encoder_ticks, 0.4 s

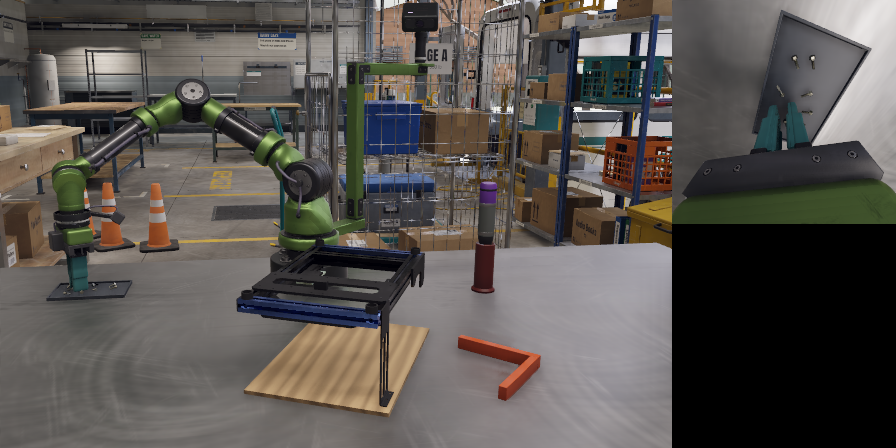R joints -16 -55 -130 89 -66 69 -13, -320 -357 15, 0 0 -100, 96 -29 0, 13. Camera 859 -1052 431, -58 78 -22, 80 60 0
1869,1421,566,3063,1295,2834,1899,13

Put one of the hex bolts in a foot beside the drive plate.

1869,1420,566,3063,1294,2834,1900,0
